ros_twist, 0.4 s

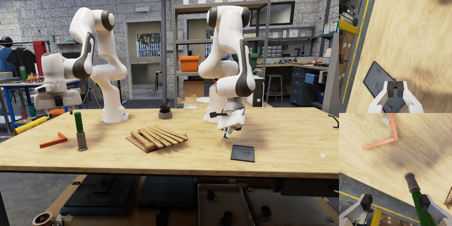R 521 -441 179, 1 0 -100, -56 83 0, 80. L 506 353 64, 53 -32 -78, -84 -31 -44, 6. Camera 1460 198 436, -96 -11 -26, -10 99 -4

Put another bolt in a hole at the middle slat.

right_twist: {linear: {x: 0.000, y: 0.000, z: 0.000}, angular: {x: 0.00, y: 0.00, z: 0.00}}
right_gripper: {position: 0.080}
left_twist: {linear: {x: -0.003, y: -0.089, z: 0.015}, angular: {x: 0.52, y: -0.16, z: -1.04}}
left_gripper: {position: 0.000}
